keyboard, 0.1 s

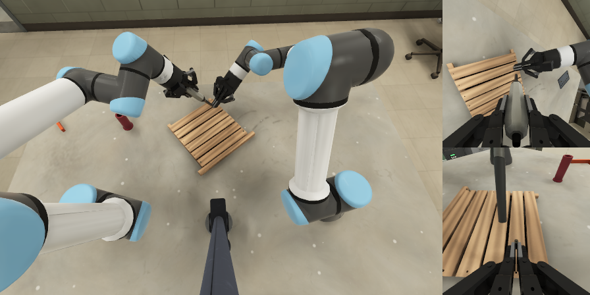R -23 768 618, -58 65 -49, -65 -1 76, 2. L -112 582 525, 40 86 31, 80 -49 34, 27. Camera 844, 0 89 45, 100 0 0

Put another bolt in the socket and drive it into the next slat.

R> r1 x2 L> a3 f4 w1 i1 x10
